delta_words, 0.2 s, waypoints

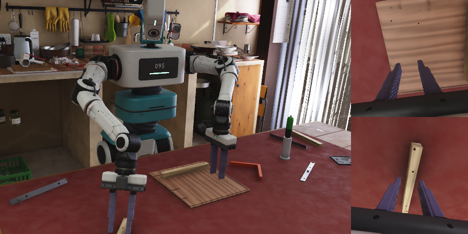R -132 663 988, -4 93 -37, 99 0 -11, 42. L 195 624 1330, 1 100 1, -54 0 84, 40. Base. Camera 702, 2 29 96, 100 -5 0

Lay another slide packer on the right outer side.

R right 1 down 11 near 3 tipaway 0 L right 0 B500500500
